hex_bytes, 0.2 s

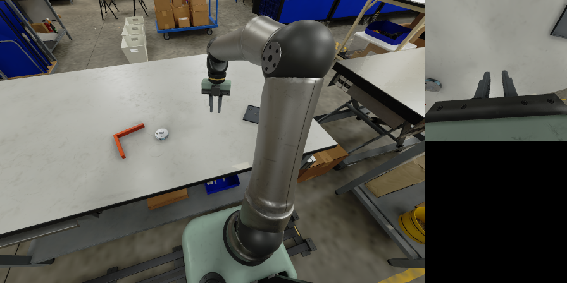R 12 457 519, -3 97 -25, 99 0 -10, 22. Base. Camera 549, 0 80 60, 100 0 0

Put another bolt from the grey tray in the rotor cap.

8CBA047C973F6D25BECC7800800800
